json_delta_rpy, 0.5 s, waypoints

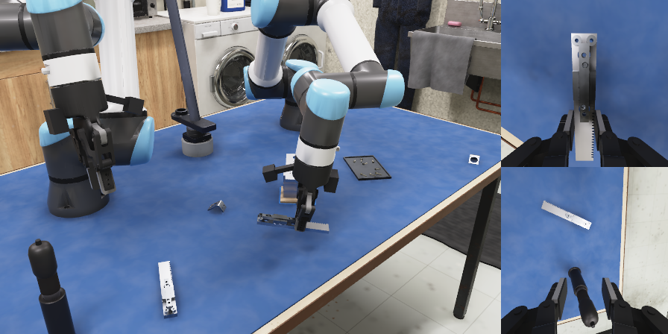R 477 -514 265, 25 -1 -97, 97 -6 25, 42. L 576 -140 76, -17 -3 -99, -70 71 10, 23. Camera 1119 -760 592, -68 59 -44, 66 75 -1

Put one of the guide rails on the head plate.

{"right": {"position": {"x": -32.9, "y": 175.3, "z": -3.5}, "rotation": {"roll": -5.4, "pitch": -19.4, "yaw": 17.2}, "grip": 0.48}, "left": {"position": {"x": -43.5, "y": 82.5, "z": 47.7}, "rotation": {"roll": -0.5, "pitch": 31.1, "yaw": 9.4}, "grip": 0.00}}
